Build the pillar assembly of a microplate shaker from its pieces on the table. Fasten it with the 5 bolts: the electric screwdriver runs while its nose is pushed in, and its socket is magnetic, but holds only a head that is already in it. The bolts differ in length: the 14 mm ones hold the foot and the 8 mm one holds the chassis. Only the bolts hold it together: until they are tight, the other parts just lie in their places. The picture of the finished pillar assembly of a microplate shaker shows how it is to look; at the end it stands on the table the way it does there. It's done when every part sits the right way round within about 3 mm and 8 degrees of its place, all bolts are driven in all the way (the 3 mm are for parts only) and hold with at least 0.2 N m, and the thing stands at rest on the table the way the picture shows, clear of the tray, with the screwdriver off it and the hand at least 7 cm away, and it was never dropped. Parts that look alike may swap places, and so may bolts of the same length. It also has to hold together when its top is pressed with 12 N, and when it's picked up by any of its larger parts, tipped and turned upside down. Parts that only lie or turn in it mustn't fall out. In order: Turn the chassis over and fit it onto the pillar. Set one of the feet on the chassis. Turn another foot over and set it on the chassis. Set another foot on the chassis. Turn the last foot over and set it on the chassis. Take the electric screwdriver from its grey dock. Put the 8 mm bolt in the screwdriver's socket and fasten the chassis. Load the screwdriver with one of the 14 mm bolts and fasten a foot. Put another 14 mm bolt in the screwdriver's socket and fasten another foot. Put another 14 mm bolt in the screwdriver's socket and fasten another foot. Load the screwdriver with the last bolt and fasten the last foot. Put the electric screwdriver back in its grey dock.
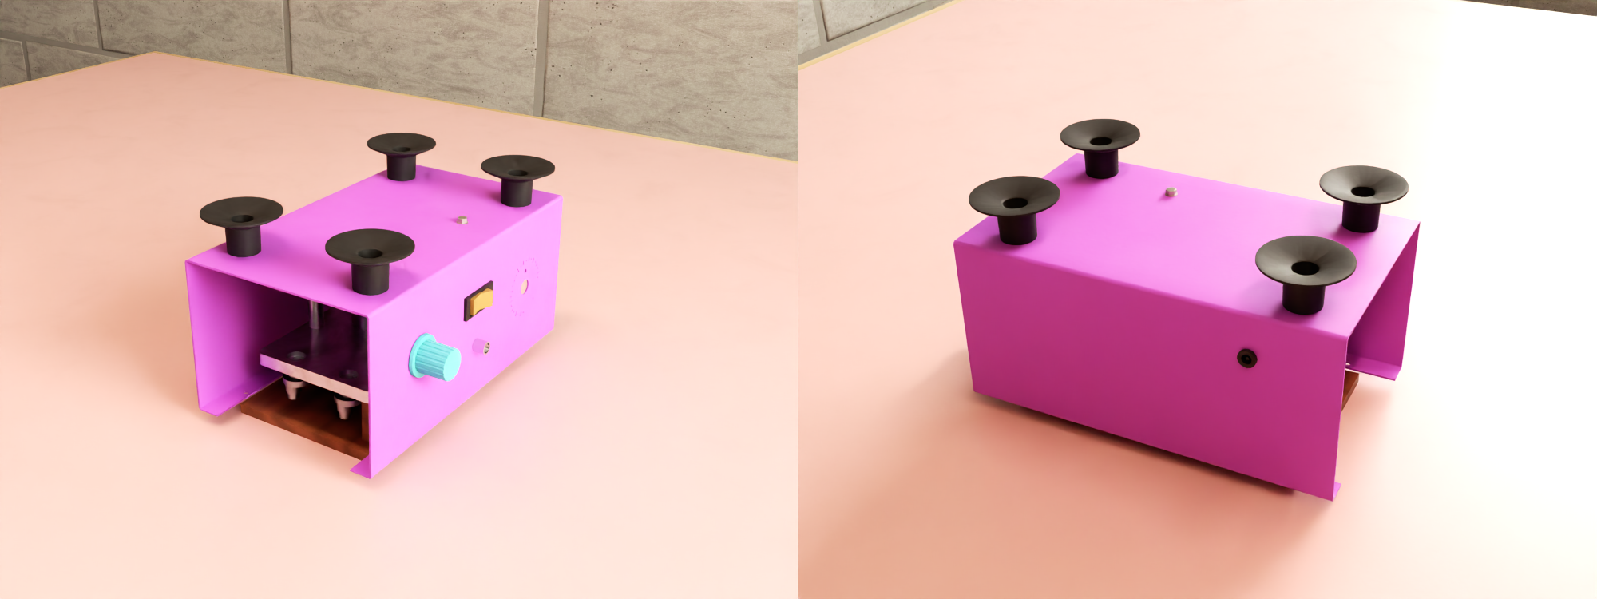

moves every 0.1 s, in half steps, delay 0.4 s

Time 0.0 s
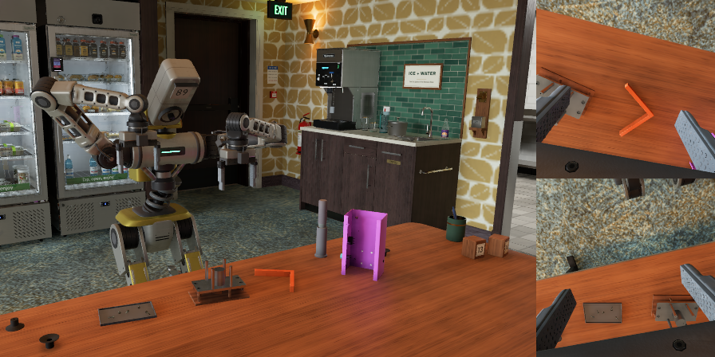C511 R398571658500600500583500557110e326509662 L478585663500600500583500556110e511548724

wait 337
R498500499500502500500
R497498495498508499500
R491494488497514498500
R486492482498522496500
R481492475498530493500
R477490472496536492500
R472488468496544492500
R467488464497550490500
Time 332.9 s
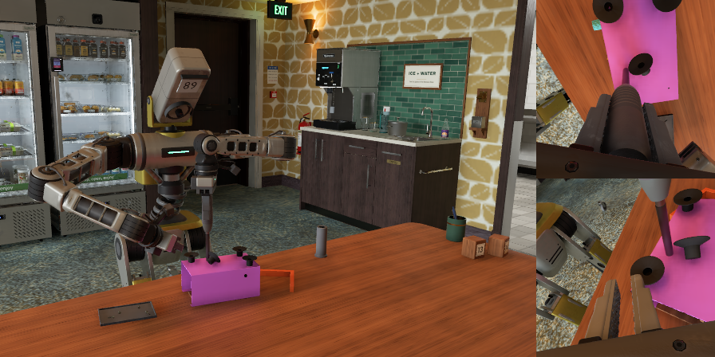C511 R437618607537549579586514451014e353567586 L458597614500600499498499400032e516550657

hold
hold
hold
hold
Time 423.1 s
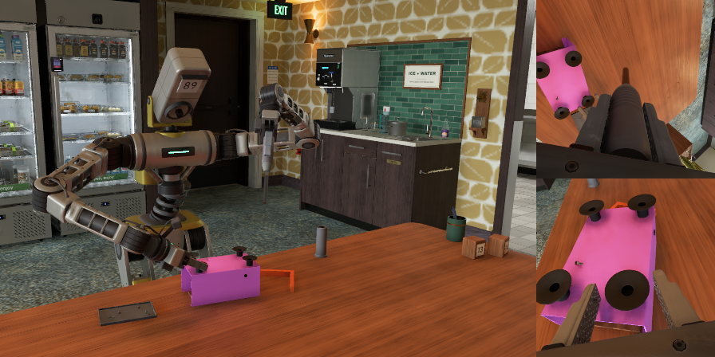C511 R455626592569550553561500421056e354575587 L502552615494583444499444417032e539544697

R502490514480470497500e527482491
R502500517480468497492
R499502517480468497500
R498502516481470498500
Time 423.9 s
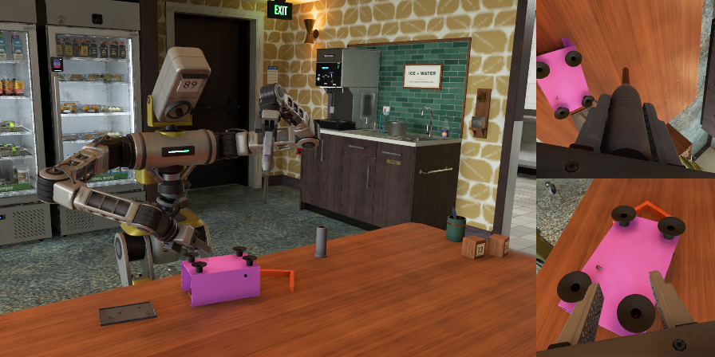C511 R456616597553560560582484445049e359567585 L502552615494583444499444417032e539543697

R499502514481470498500
R499500514480470497495
R502500514480468497500
R502502514480468497500
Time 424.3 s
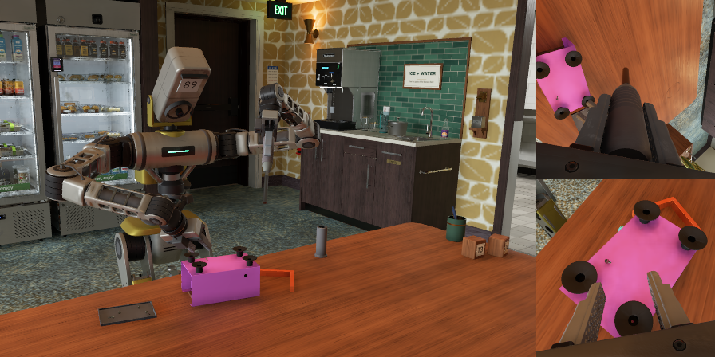C511 R456616600539569561592476468045e365565584 L502552615494583444499444417032e540543697

R501502511480470497500e527480498
R500504513480470497496
R502502514480470497500
R502502514481470498500
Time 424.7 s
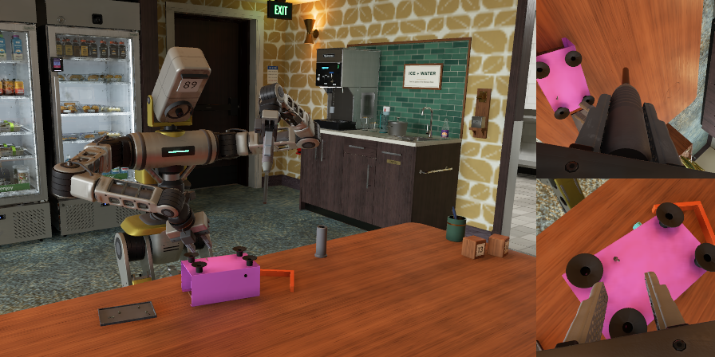C511 R456617603527577558595471494040e370563583 L502552615494583444499444417032e539543697

R503502510480470497500
R501502508478468498495
R501500508478468498500
R503500510480470497500
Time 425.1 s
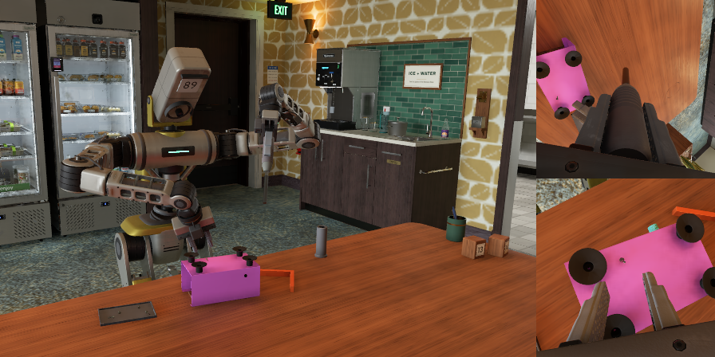C511 R456617606517585551593470520036e376560583 L502552615494583444499444417032e539543697

R503502510480470497500
R503502510480470497496
R504500511480470497500
R503502512481470498500
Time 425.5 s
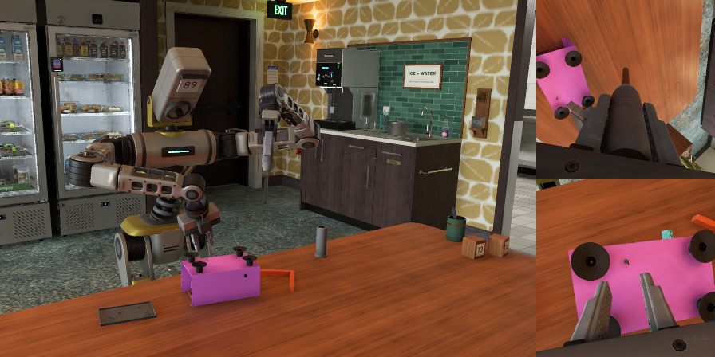C511 R457618607508591541586473543031e381557583 L502552615494583444499444417032e539543697

R503500510480468497500e523480506
R504500508480468497496
R505500509480470497500
R505500509481472498500
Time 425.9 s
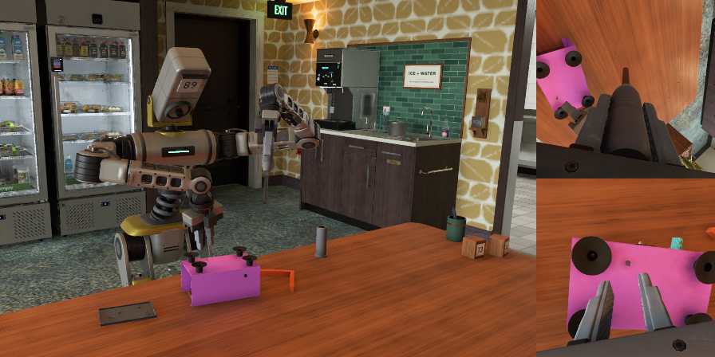C511 R457618609502596528573479565027e385554584 L502552615494583444499444417032e539543697

R505498509481472498500
R504498508484478498497
R503498505491484498507
R502500501496492499500
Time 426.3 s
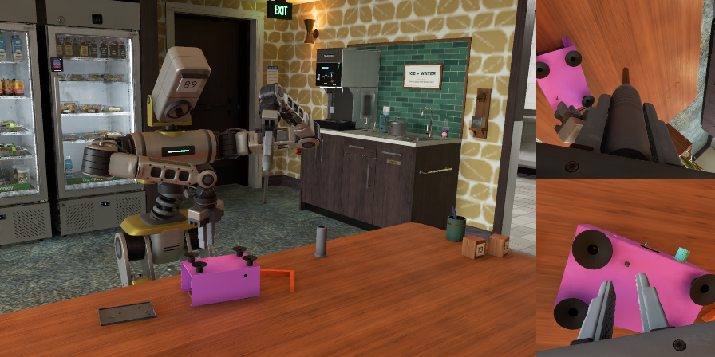C511 R458618612499599512553490584023e390550585 L502552615494583444499444417032e540543697

hold
R499500502
R499500502500500500500
hold
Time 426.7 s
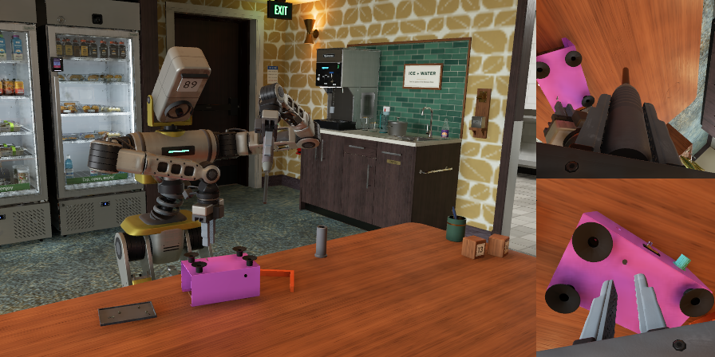C511 R459618613500600501538500592020e394548586 L502552615494583444499444417032e540543697

R500500500
hold
hold
hold
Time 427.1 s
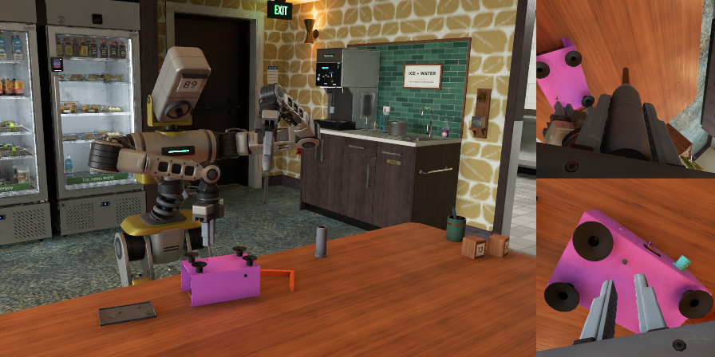C511 R459618613500600500537500593020e394548586 L502552615494583444499444417032e540543697

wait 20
R500506500500500500494
R499528502
R498546503500498500497
R496548505
R496540505
R499528502
R500518500
R500508500
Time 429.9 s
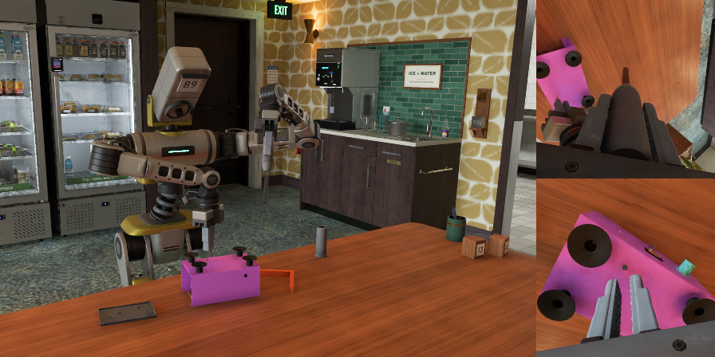C511 R459623614500600500537501593011e394551586 L502552615494583444499444417032e540543697

hold
R500500500500500500488
hold
hold
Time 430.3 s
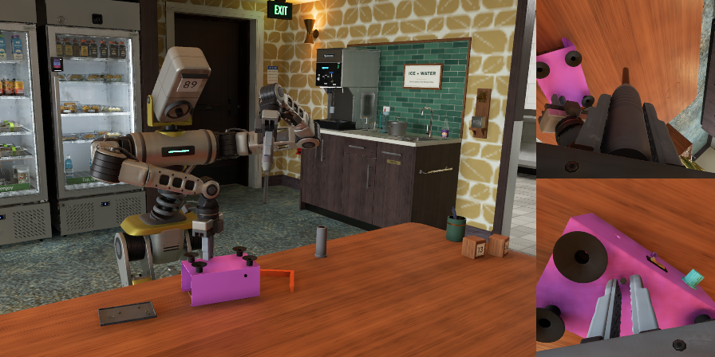C511 R459630614500600500536500593011e395554586 L502552615494583444499444417032e540543697

hold
hold
hold
hold
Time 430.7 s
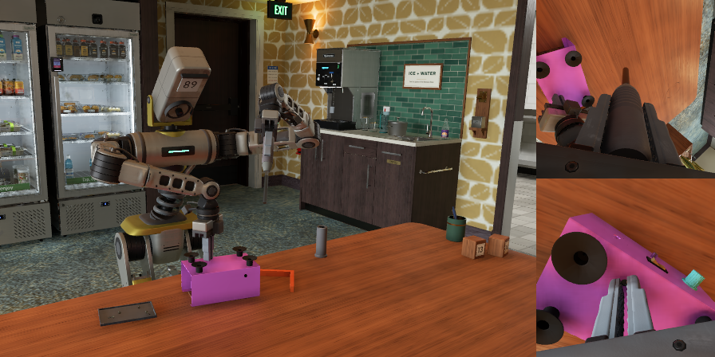C511 R459630614500600500536500593006e395555586 L502552615494583444499444417032e540543697

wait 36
R497494500
R494488501
R498480499500500497500
R505478497498500493500e493480499
R520486490494500485500
R532494485490500477500
R539498482488500470500
R540500481487500467500
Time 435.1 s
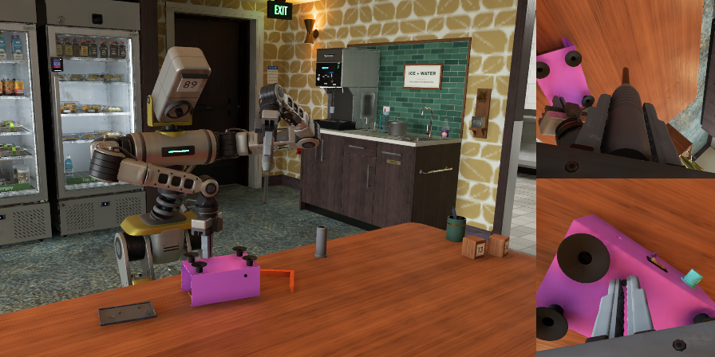C511 R458628614501600499536500593006e394553586 L502552615494583444499444417032e540543697

R537500486489500469500
R530502488491500475500
R518508494494500485500
R508514496496500492500
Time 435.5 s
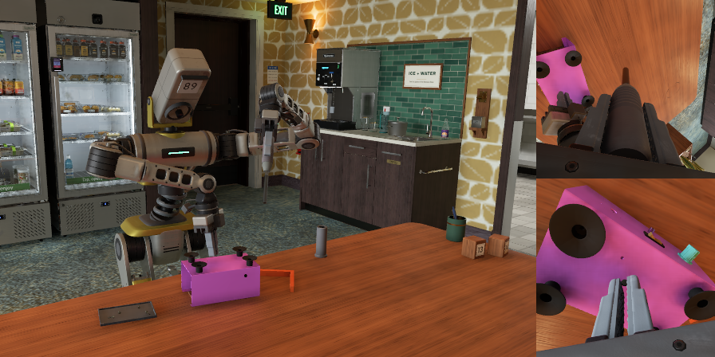C511 R464626611516598493536501593006e392551586 L502552615494583444499444417032e539544697

R504516498
R501516498
hold
hold
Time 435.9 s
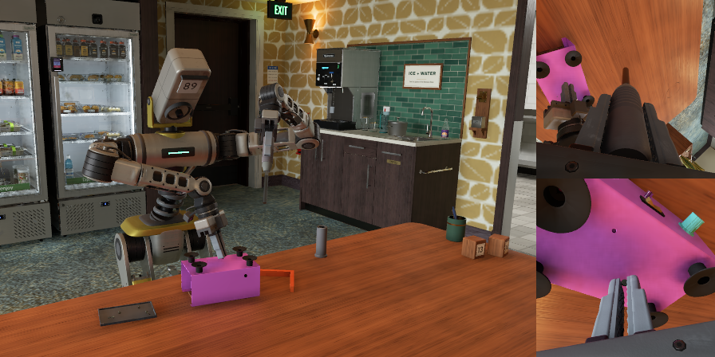C511 R471627609533593486537501593006e390554585 L502552615494583444499444417032e539544697

hold
hold
R500500500
R500500500500500500514
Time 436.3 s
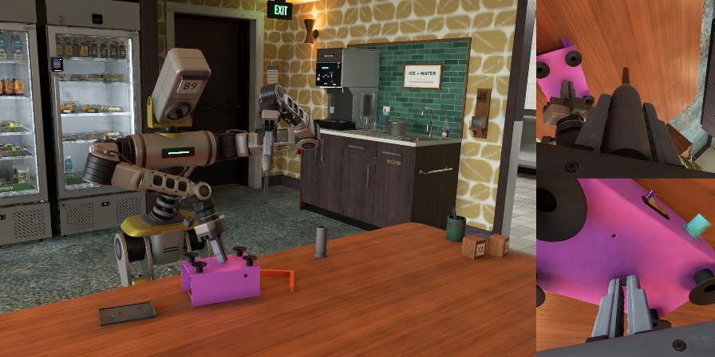C511 R471630608535593486537501593006e391556585 L502552615494583444499444417032e539544697

R500500500500500500505
hold
hold
hold
hold
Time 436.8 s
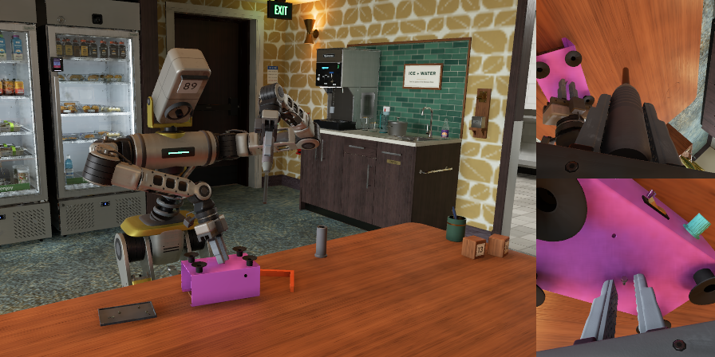C511 R471630608535593486536501593020e391556585 L502552615494583444499444417032e539544697

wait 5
R502490501502500501500
R502476501503500505503
R503474500505500514500
R501480498508500522503
R500482500509500527500
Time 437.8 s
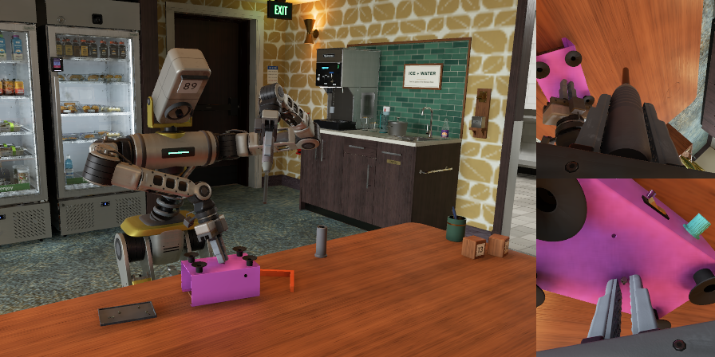C511 R471629608534593486536501593011e391556585 L502552615494583444499444417032e539544697

R500480500511500529500
R502480501511500529500
R502482501510500526503
R500486500508500519500
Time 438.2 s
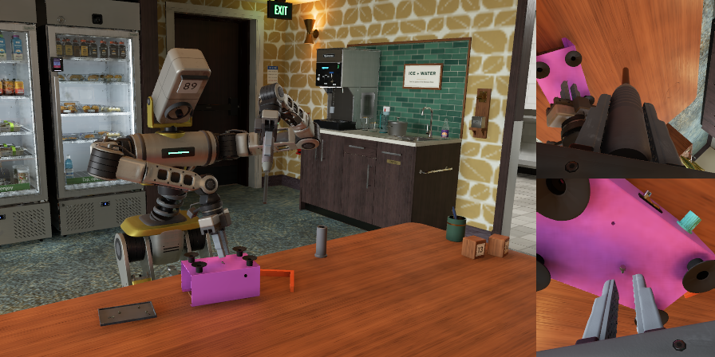C511 R471625608523597490537500593017e393552586 L502552615494583444499444417032e539544697

R500490500504500511500
R500494500502500504500
hold
hold
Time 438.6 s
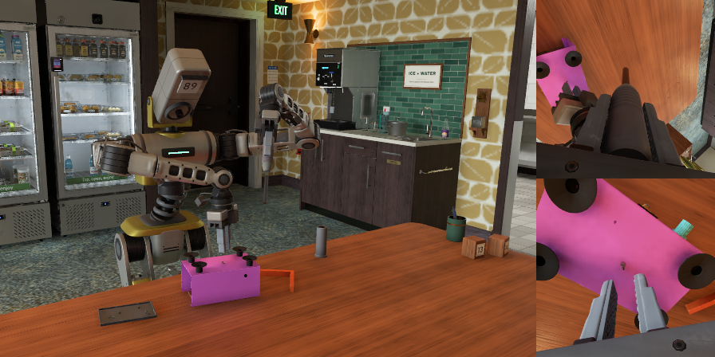C511 R472621608504600498536501593020e401550589 L502552615494583444499444417032e539544697

hold
hold
hold
hold
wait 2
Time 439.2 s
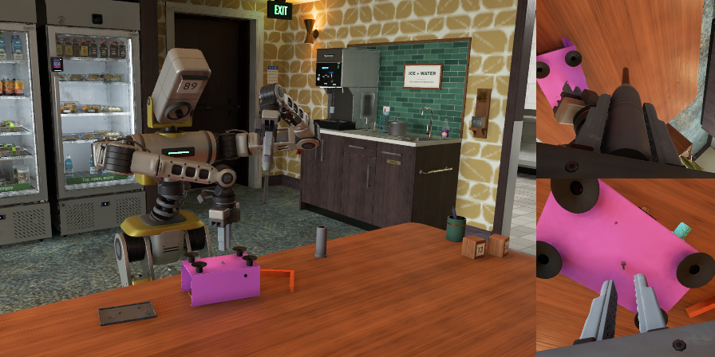C511 R472620608500600500536500593020e403550590 L502552615494583444499444417032e539544697

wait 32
R499500502499500502490
R500508500499506502500
R502518497500514500500
R502528494500520500500
R502532494500524500500
R502532497502522501500
R503530500500516500500
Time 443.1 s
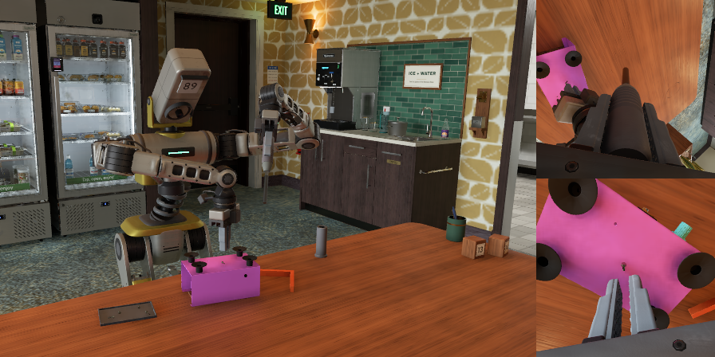C511 R472621608500600499539501592009e403550590 L502552615494583444499444417032e539544697

R500528500500508500500
R500522500
R500514500
hold
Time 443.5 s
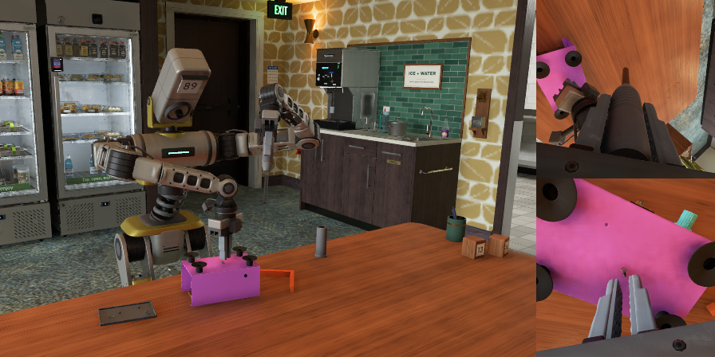C511 R472627607499600500552501585009e404553590 L502552615494583444499444417032e539544697

R500502500500500500490
hold
hold
hold
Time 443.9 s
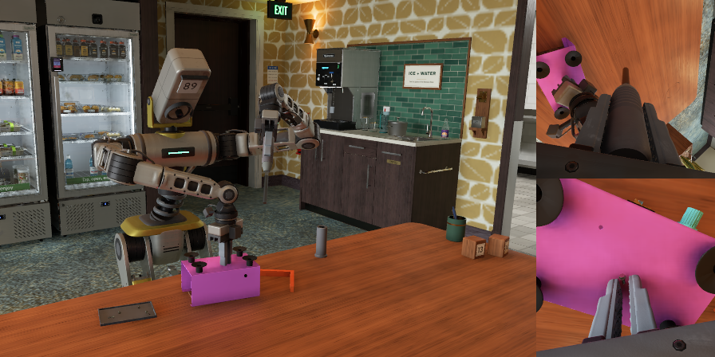C511 R472631607499600500555501583009e405556590 L502552615494583444499444417032e539544697

hold
hold
hold
hold
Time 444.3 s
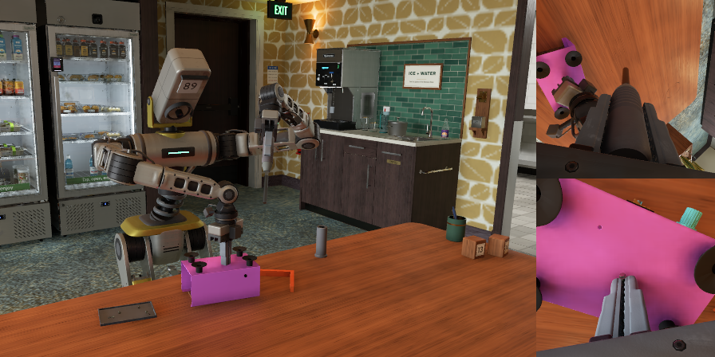C511 R472631607499600500555500583002e405556590 L502552615494583444499444417032e539544697

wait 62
R498490499 L497498500
R498466499 L492500501501500498500
R497446500504506498500 L486500502
R493440499511514496500 L483500502502502497500
R491450498515522494500 L480500502502504497500
R490468500518526494500e464490487 L478500503502504497500
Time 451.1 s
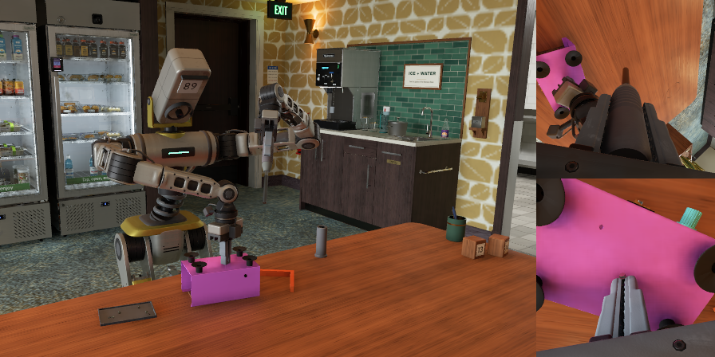C511 R472631607499600500555501583002e405556590 L502552615494583444499444417032e539544697

R488482499521528493500 L476500502502502497500e494488488
R488488499522528492500 L473500502504502498500
R487488497520528490500 L470500502504504498500
R486490499519528492500 L469502504504504498500
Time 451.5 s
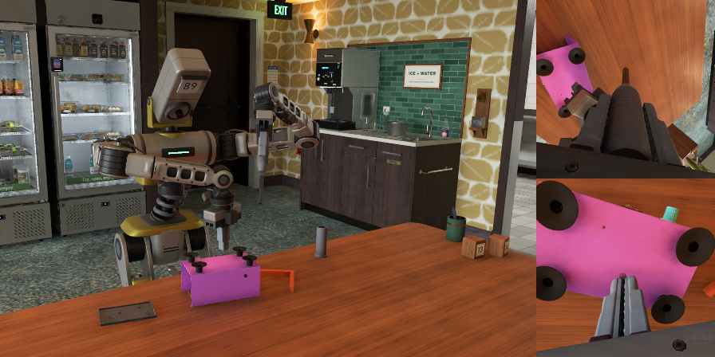C511 R471618607503600508565492576002e400551588 L498552615495584446496446416032e539543695

R488488499521528493500 L469500504502504497500
R487488497521526493500 L469500504502504497500
R487488497521526493500 L469502504504504498500
R488488496519528492500 L470502502504504498500
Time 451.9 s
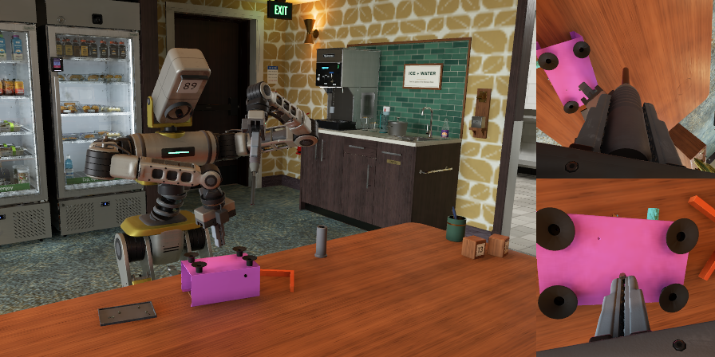C511 R468616607513597521578477558002e391552585 L492553616495586448494448415032e537540692

R488488496520528490500 L470500502504504498500
R488486496522528492500 L470498502
R490486497521528493500 L469498501502502497500
R490488497519528492500 L470500502502504497500
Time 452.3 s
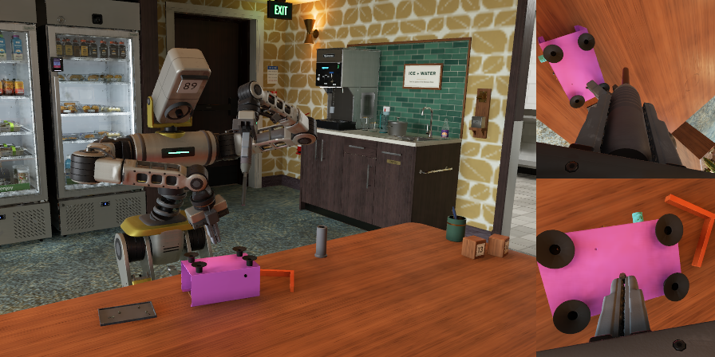C511 R466613606523592532586466537002e382554583 L486553616496587451490451414032e535538688

R487488497519526492500 L469500501503504500500
R488486496521526493500 L468500503503504500500
R489486494522528492500 L468500503
R489486494520528490500 L469500504503504500500
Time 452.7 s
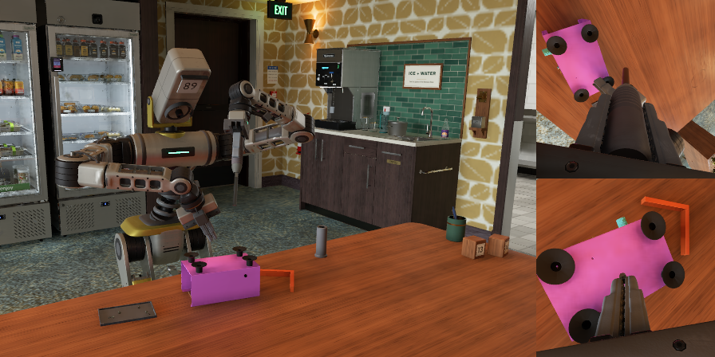C511 R463610605534586538589457516002e372557583 L480553617496588453488453413032e533536683

R488484496519528492500 L468500503
R488486496521528493500 L469498501502504501500
R489486494521528493500 L469498501
R489486491519526492500 L470498502500504500500
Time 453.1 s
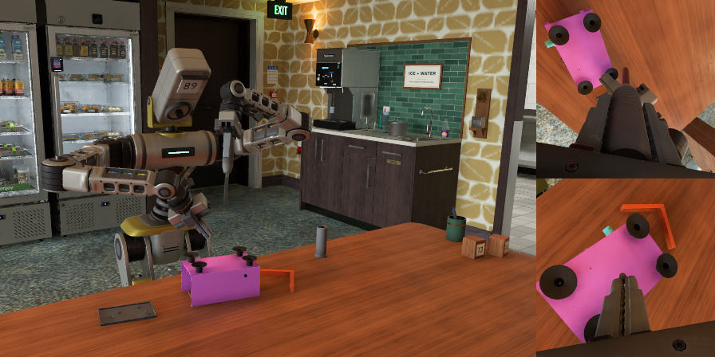C511 R461608604548577542587451490002e362560583 L473554617496589455485454412032e530534679

R488486493519526492500e459500514 L472500503500504500500
R488488493522528492500 L472502503502504501500
R489488491522528492500 L475502503
R487488490519528492500 L476502502502502501500
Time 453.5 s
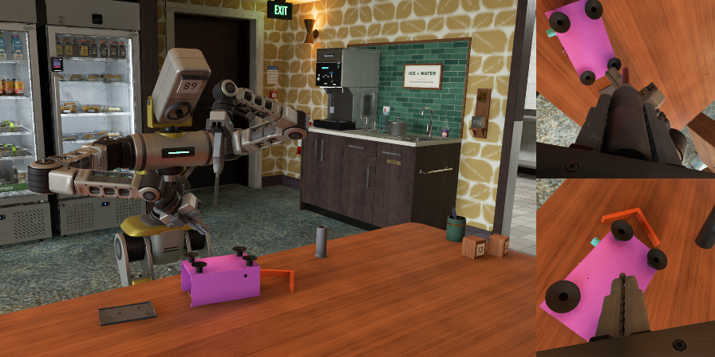C511 R458604603562567541578450462002e353562586 L466554618494590456483456412032e527533675

R487486490519528492500 L479498501
R488486493519528492500 L482498501500502500500
R491486493519526492500 L484498500500502500500
R491488493518524494500 L489500501
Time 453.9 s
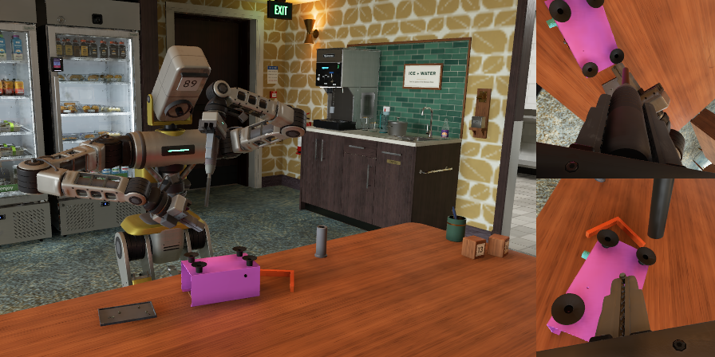C511 R456601601574556536565453440002e344563589 L460555618493590457481457412032e524531672

R492492494515520494500 L492500501499502502500
R494494495511514496500 L494500501
R497498498507508498500 L494498501
R498500499
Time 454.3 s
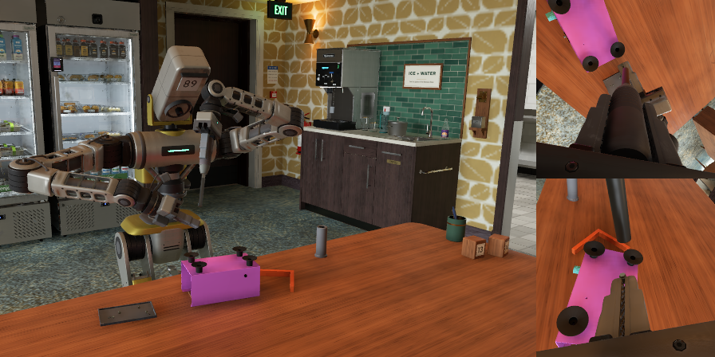C511 R453598599584547527548459422002e337563592 L456555618492590458480457412032e522530670

hold
hold
hold
hold
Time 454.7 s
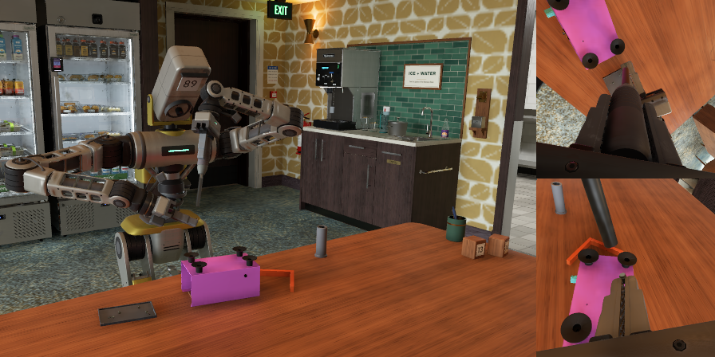C511 R452597598587543522539464415002e333563595 L455555618491590457479457412032e522530669

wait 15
L501504498
L502514494
L503522490
L501524488
L500520490
L498514493
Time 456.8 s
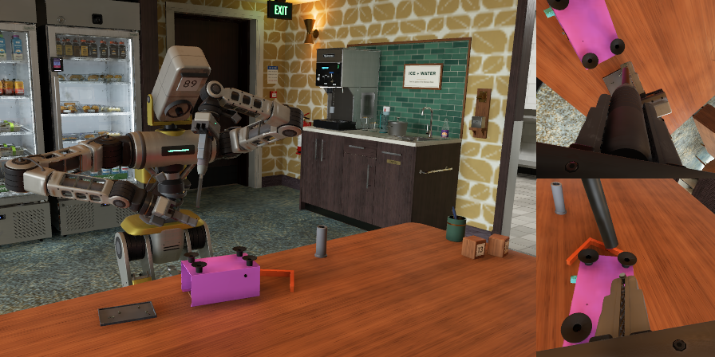C511 R452597598587543522540464416002e333563595 L455556618491590457479457412032e522530669

L498510496
R500498500 L498508496
L498508496
L501506496
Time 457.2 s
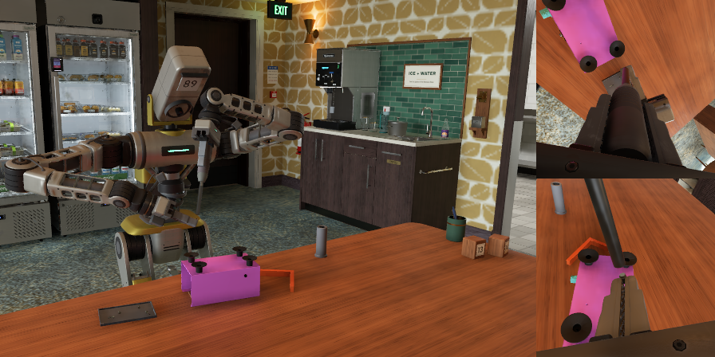C511 R452597598587543522540464416002e333563595 L455560616491590458479457412032e522533668

L502502497
L501500496
L497498498
L496500499
